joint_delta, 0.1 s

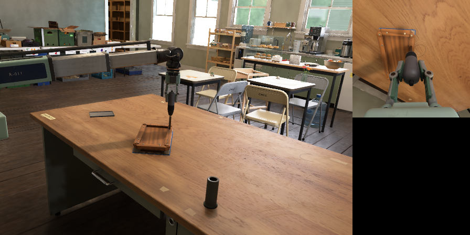R joints 18 96 207 207 0 -96 114, 876 -261 204, 0 0 -100, 75 -67 0, 34. Torso joints 610. Base. Camera -147 -1303 578, 68 66 -31, 71 -70 6

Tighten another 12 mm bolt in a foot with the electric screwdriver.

R500495500500500506500490
